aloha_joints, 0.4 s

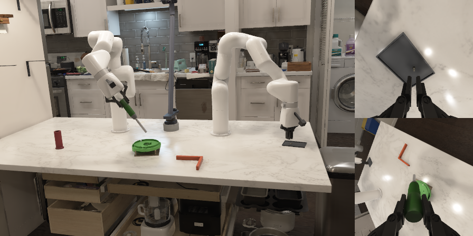R joints 15 1 1 113 41 61 -36, 526 -76 291, 1 60 -80, 55 -67 -50, 30. L joints 81 -9 -150 140 -9 32 -24, 208 717 54, 0 0 -100, 63 -77 0, 9. Camera 2055 645 603, -93 -27 -24, -27 96 -5
[1.411, -0.162, -2.626, 2.442, -0.149, 0.564, -0.410, 0.10, 0.258, 0.020, 0.017, 1.974, 0.720, 1.066, -0.635, 0.34]

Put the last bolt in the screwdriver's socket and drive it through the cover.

[1.409, -0.172, -2.626, 2.444, -0.160, 0.556, -0.421, 0.11, 0.258, 0.019, 0.016, 1.974, 0.723, 1.068, -0.637, 0.23]
